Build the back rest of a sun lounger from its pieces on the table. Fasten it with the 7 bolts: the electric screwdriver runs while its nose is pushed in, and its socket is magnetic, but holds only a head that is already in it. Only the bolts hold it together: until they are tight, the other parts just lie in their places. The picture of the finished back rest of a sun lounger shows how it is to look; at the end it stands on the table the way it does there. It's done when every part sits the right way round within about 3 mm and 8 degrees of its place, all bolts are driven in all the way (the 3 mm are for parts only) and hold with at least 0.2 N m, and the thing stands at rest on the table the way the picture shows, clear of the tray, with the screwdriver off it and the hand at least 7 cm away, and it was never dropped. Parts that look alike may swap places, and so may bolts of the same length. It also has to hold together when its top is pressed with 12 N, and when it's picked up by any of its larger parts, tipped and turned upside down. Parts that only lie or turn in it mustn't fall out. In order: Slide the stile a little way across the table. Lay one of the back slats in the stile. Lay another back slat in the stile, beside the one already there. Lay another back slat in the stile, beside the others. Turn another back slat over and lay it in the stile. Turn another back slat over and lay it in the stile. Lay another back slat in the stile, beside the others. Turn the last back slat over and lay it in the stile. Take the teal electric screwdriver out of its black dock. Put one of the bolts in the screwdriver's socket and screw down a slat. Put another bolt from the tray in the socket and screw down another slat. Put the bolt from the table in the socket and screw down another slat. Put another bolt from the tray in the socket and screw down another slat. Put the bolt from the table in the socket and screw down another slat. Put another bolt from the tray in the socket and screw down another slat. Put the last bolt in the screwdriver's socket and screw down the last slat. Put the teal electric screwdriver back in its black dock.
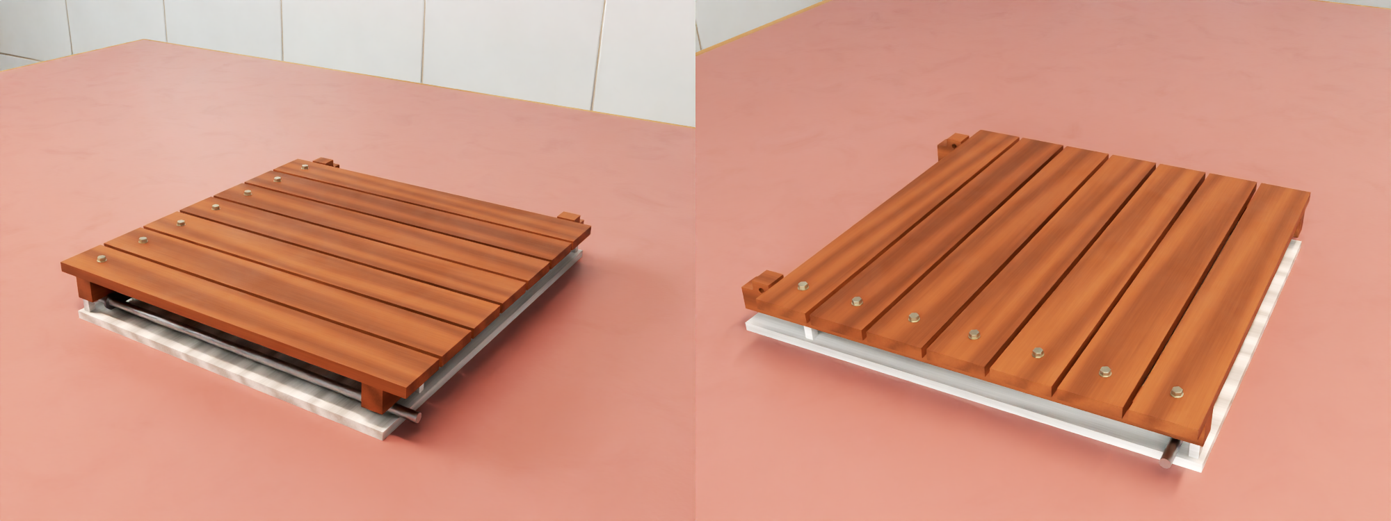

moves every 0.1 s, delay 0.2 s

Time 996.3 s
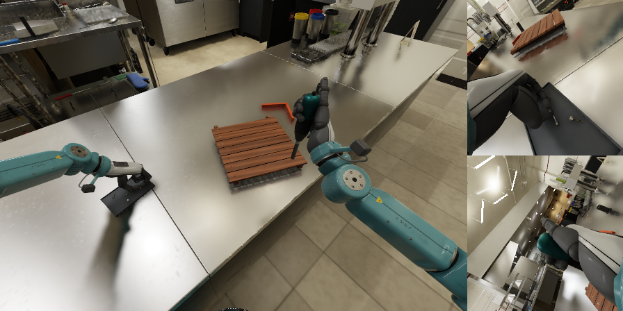C548 R532562349421460546549503587000t566597578i520529582m505525566e604596256 L419650345511598487423500436000t518460605i519447606m507456568e389564279 E500548

Lt500496498i501504498m500500498
Lt500495498i501505498
Lt500494498m500499498
Li501506498
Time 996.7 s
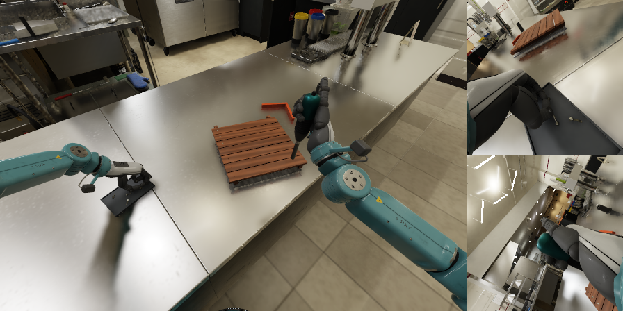C548 R532562349421460546549503587000t566597578i520529582m505525566e604596256 L419650345511598487423500436000t518460605i519447606m507456565e389564279 E500548

Lm500499498
L499502500t500495498
L499501499t500498499i500502499m500501500
L499499499t500499499m500501503
L499495499m500501504
L500489500t500498499
